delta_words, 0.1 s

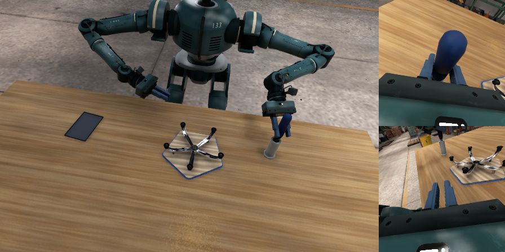R -56 701 829, 89 23 -39, -40 0 -92, 13. L 382 659 599, 9 47 -88, -99 0 -11, 31. Base. Camera 808, 5 73 68, 100 -6 0

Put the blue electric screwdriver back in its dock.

R right 0 L right 3 down 5 away 1 close 31 B500500500
